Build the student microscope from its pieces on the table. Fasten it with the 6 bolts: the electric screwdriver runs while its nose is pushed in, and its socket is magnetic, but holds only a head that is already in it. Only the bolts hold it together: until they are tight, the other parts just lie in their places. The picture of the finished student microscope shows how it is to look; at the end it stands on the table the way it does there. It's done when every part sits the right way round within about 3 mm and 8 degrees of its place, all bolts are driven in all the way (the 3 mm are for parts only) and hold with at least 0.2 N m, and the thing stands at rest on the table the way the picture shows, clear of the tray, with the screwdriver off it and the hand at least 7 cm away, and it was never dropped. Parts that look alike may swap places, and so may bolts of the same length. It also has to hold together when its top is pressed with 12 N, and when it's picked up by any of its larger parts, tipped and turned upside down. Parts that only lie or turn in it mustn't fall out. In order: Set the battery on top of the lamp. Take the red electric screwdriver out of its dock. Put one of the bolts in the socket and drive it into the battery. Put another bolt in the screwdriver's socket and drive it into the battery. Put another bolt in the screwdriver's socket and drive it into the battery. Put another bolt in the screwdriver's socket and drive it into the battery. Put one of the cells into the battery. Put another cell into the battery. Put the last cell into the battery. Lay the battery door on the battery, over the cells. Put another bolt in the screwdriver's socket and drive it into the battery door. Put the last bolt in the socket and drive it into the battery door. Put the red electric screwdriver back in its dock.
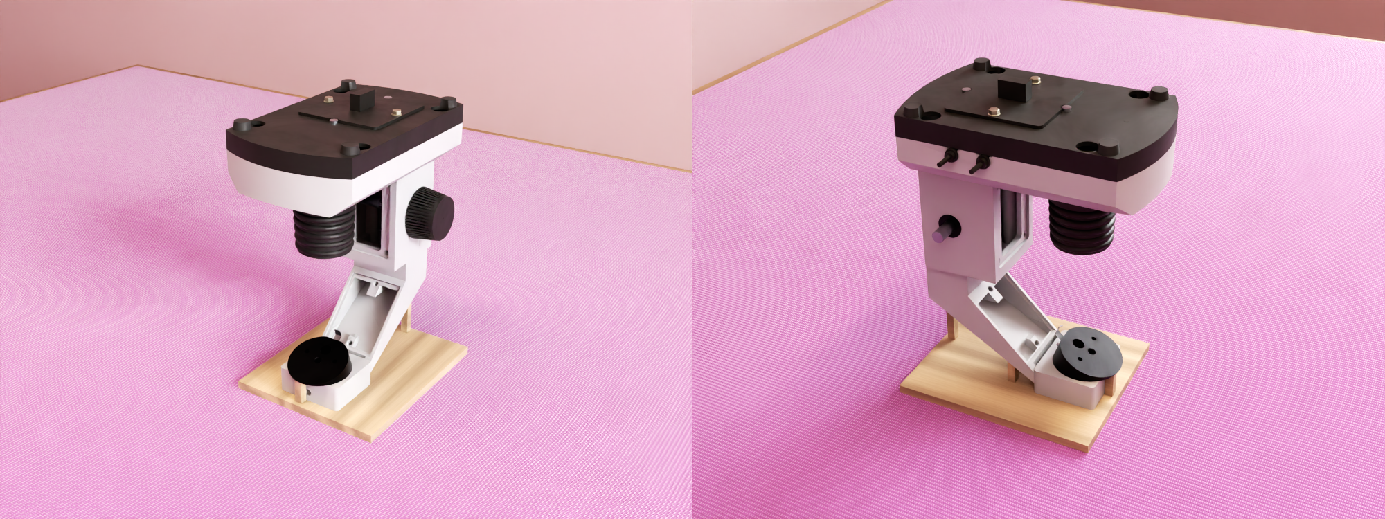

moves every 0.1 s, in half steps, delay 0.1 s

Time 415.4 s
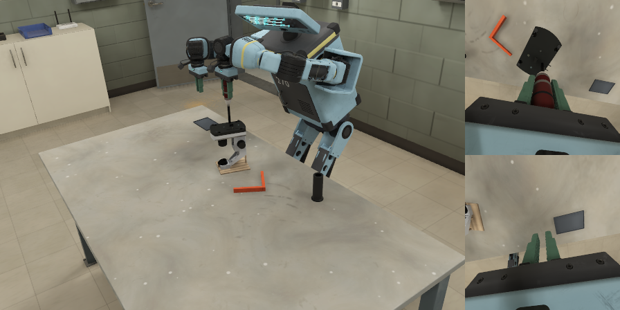C528 R451678762499600500447500585014e461646835 L486658686500600500447500585031e547616640

L500512500
hold
hold
hold
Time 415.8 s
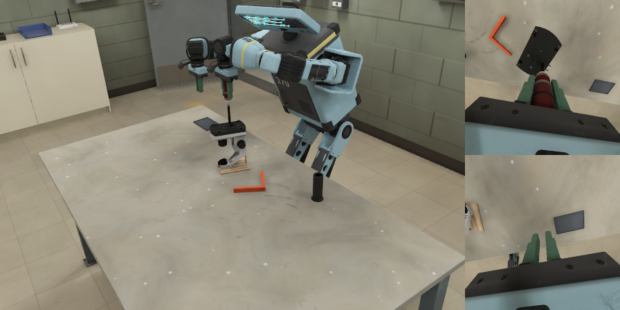C528 R451678763499600500447500585014e461646835 L486658686500600500447500585031e547617640

hold
hold
hold
hold
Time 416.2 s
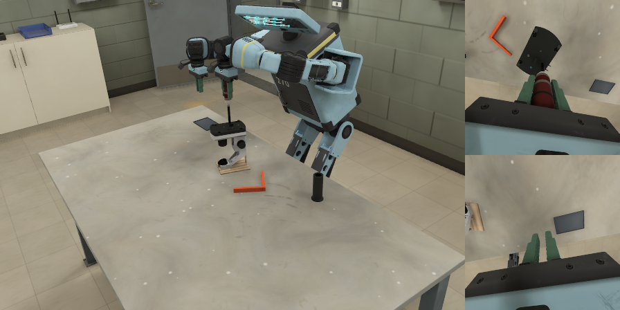C528 R451678763499600500447500585014e461646835 L486658686500600500447500585031e547617640

hold
hold
hold
hold
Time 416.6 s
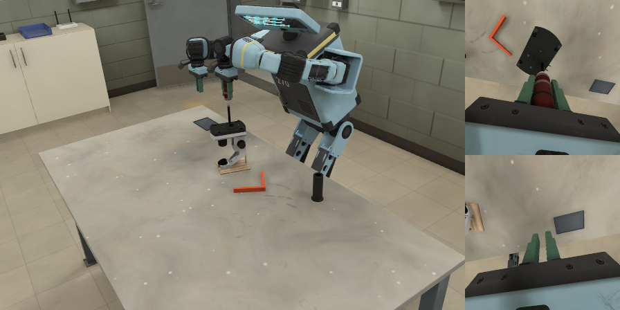C528 R451678762499600500447500585014e461646835 L486658686500600500447500585031e547617640

hold
hold
hold
hold
